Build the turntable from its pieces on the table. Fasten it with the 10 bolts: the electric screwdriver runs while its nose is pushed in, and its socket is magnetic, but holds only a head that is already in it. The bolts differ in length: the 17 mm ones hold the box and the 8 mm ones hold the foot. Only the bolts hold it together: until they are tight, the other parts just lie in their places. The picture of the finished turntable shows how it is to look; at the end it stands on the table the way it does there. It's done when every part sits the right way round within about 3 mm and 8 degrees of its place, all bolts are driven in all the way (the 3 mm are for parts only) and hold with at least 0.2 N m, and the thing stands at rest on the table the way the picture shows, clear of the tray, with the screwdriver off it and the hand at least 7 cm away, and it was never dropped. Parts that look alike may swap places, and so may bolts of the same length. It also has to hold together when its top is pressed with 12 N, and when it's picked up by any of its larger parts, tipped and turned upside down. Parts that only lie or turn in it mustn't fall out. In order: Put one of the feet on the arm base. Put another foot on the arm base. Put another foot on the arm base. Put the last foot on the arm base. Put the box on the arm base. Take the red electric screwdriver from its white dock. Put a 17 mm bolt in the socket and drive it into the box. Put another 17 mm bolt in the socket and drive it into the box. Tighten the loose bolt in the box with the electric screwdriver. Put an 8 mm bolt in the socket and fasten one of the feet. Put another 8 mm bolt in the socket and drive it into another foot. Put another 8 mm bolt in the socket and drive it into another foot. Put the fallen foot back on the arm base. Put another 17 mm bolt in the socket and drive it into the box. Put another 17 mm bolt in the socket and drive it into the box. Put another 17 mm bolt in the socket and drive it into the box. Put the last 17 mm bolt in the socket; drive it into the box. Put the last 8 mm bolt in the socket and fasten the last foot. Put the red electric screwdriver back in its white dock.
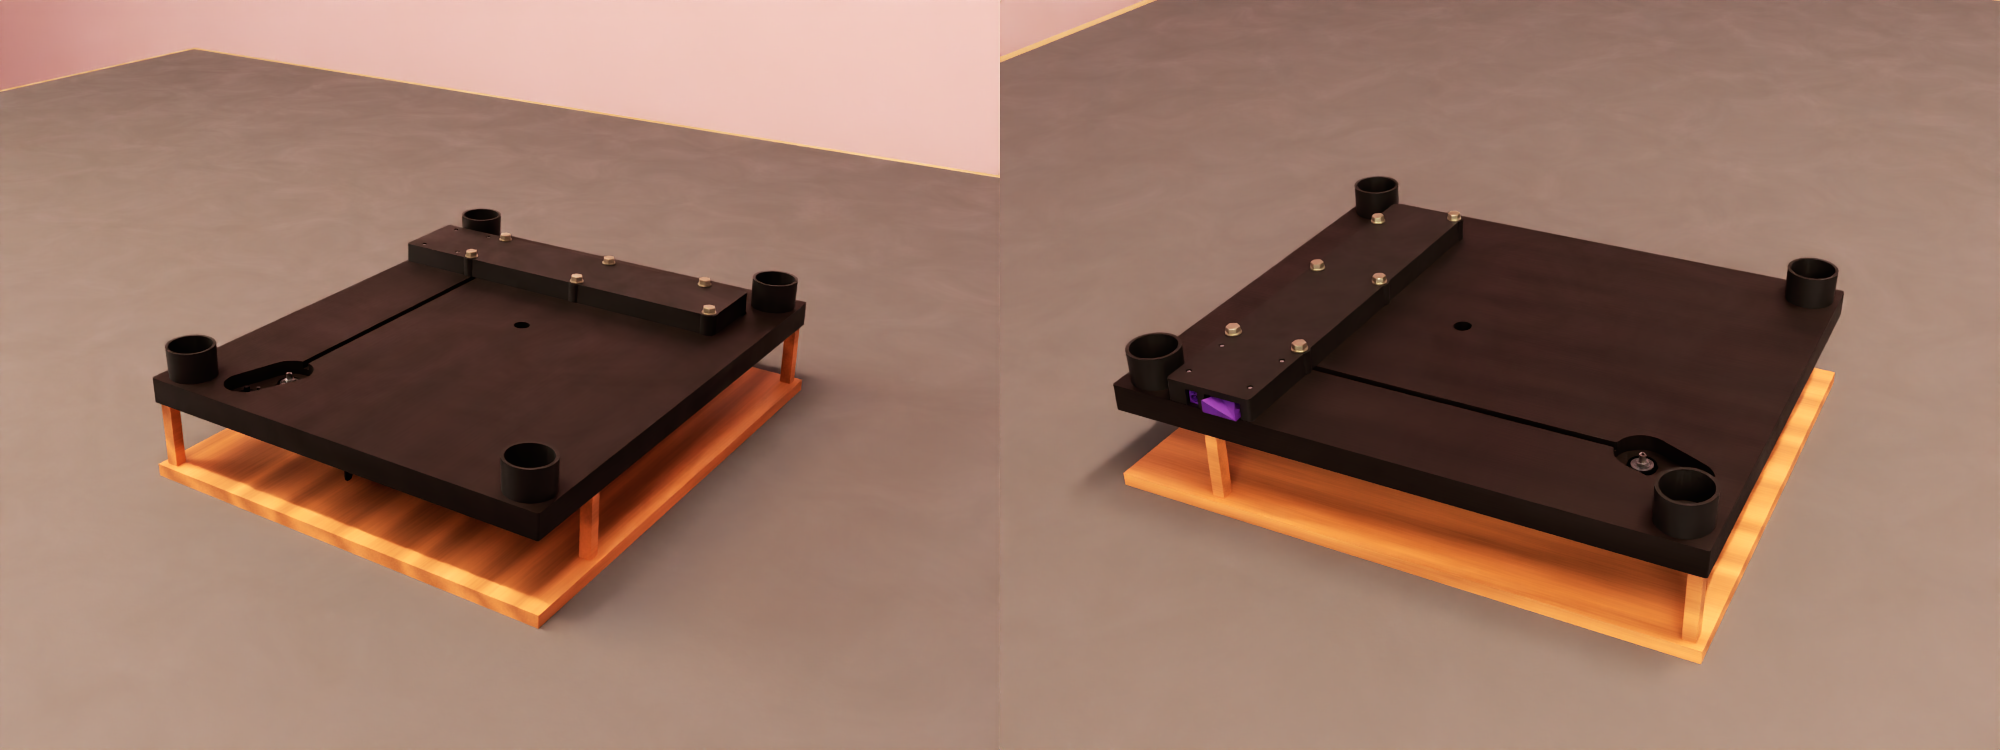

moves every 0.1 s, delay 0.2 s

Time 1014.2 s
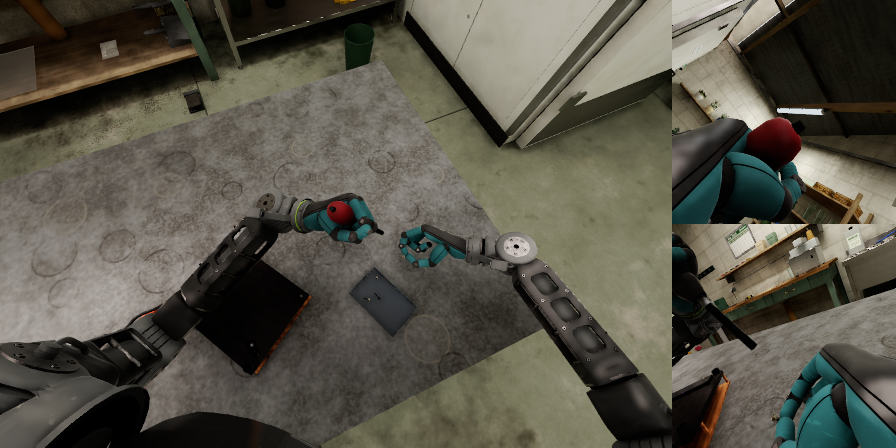C569 R538657290420548464456493589000t518541605i519553607m506545563r490543556e608611204 L514603278554481418432547444000t535436602i520461567m506462567r490465561e411643242

R501499506497511508500 L515514494m499493491
R500500504498509506500 L507510500501500500500
R500499503499505503500 Lt500498499
L501501501
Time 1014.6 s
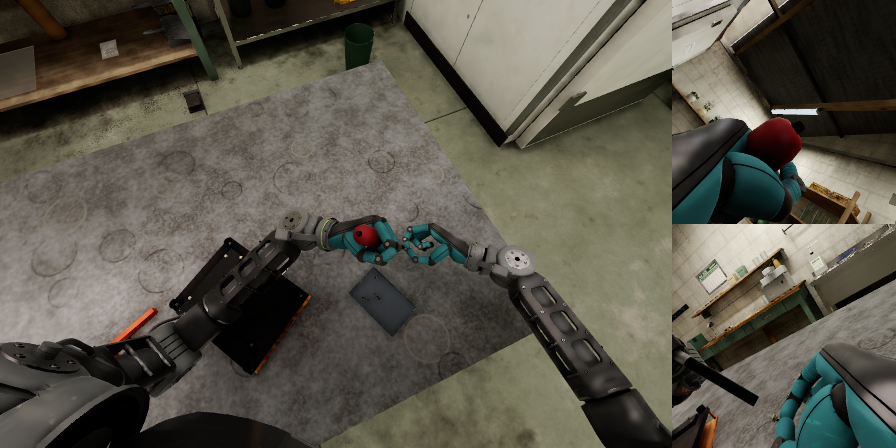C569 R539656293409536477473493596000t518541605i519553607m506545563r490543556e607614199 L523610273553480418433550445000t535436602i520461567m505462567r490465561e419645238

R501500500
Lt499498498i502492490m500493491
hold
Lm501493491
Lt499499500
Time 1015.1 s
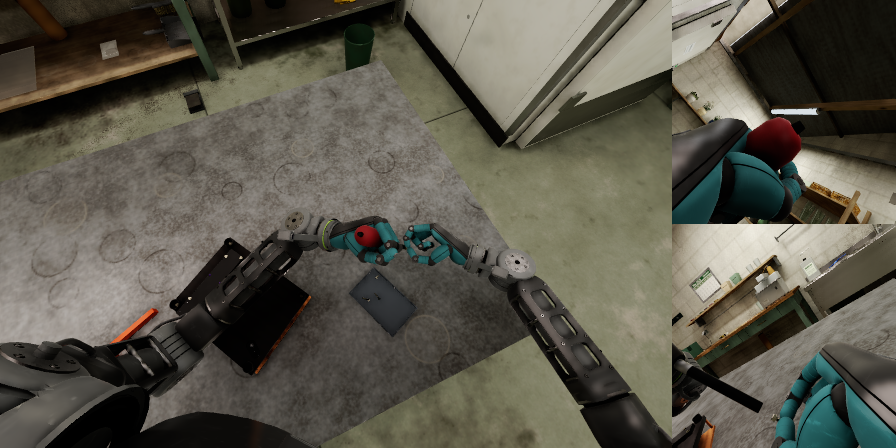C569 R539656294408534480476493597000t518541605i519553607m506545563r490543556e607615197 L524611273553481417433551445000t535435602i520461567m505462567r490465561e420645238

hold
hold
hold
Lt500499499i501492490
hold
hold
L500499500
hold
Lr500492495
Lt499499499
hold
Lt499499500r499492494
hold
hold
Lm499493491
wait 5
Lm500493491
hold
hold
Lm501493491
hold
hold
hold
R499500500499499500500 Lr499493493
R499499501498496499500
R498499501496493499500 Li500492490
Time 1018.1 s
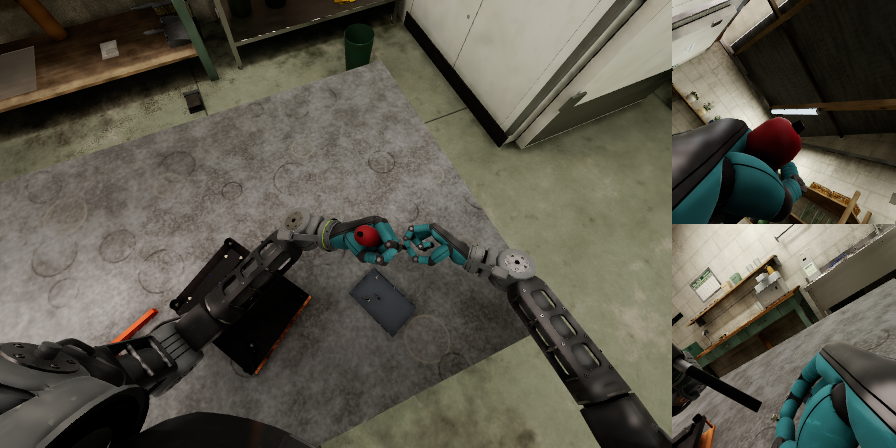C569 R539656294408534479476493597000t518541605i519553607m506545563r490543556e607615197 L524611273553481417433551445000t535436603i520461567m506462567r490465561e420645238

R498499502494489498500
R498499502492486497500
R500498502492486497500 Li501492490m500493492r500492494
R500498501492486497500 Lt500498499
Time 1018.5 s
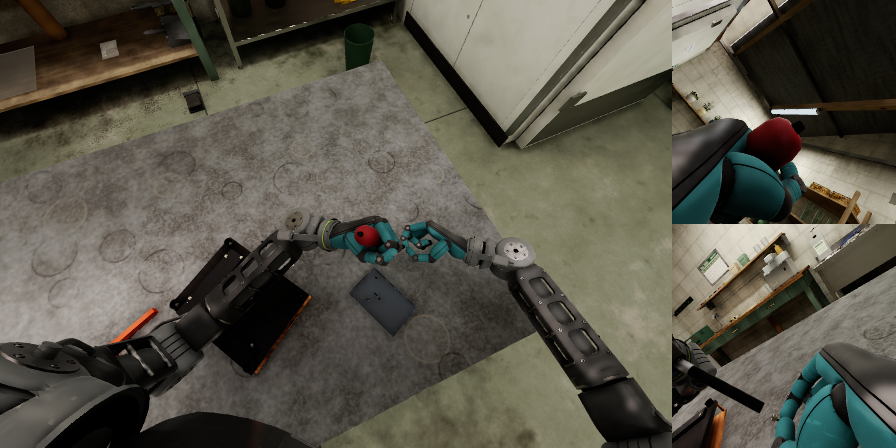C569 R538656293413534465464501593000t518541605i519553607m506545563r490543556e607613203 L524611273553481417433551445000t535436603i520461567m506462567r490465560e420645238

R499499501491485497500e492491531
R498499502491485497500 Lt499498498
R498497503492486498500
R498498502492486498500 Lt499498498
